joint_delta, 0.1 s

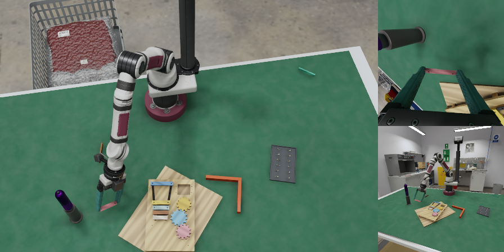R joints 29 37 111 -50 8 -14, 417 -254 71, 35 -30 -89, -41 80 -43, 69. Camera 978 -49 1504, -50 7 -87, 16 99 -1

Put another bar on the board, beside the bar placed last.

R478481533606426519492
